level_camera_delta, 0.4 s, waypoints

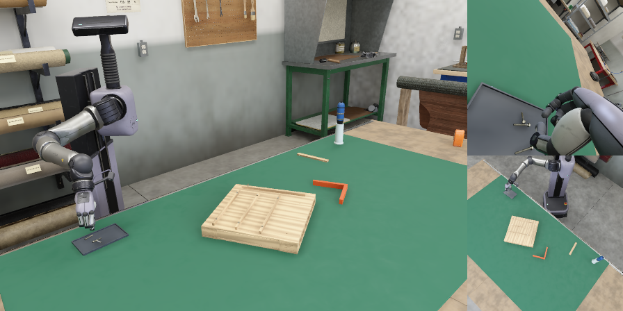R -464 603 974, 0 100 1, 25 1 -97, 3, tips 14 28 90, 15 51 92, 5 36 63, -8 34 55. Base. Camera 654, -2 37 93, 100 4 0

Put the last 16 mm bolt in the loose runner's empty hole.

R494521500500556500501t500500500i500500499m500500500r500500500 B500500500
